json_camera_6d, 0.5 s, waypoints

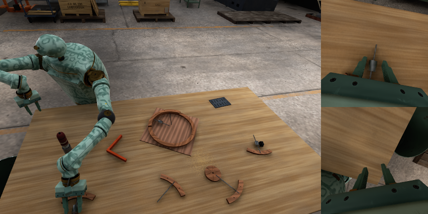R -755 24 1047, -7 74 67, -67 46 -58, 38. L -374 439 746, 2 99 11, -99 3 -13, 44. Base. Camera 1631, 6 -74 -66
{"right": {"position": [-0.755, 0.024, 1.047], "rotation": [0.736, 0.491, -0.465, -0.673, 0.460, -0.580], "gripper": 0.038}, "left": {"position": [-0.374, 0.439, 0.746], "rotation": [0.132, 0.103, -0.986, -0.991, 0.032, -0.129], "gripper": 0.044}, "base": [0.000, 0.000, 0.000]}

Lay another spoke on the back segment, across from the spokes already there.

{"right": {"position": [-0.755, 0.024, 1.047], "rotation": [0.738, 0.487, -0.467, -0.672, 0.465, -0.576], "gripper": 0.038}, "left": {"position": [-0.372, 0.444, 0.753], "rotation": [0.136, 0.109, -0.985, -0.991, 0.034, -0.133], "gripper": 0.044}, "base": [0.000, 0.000, 0.000]}
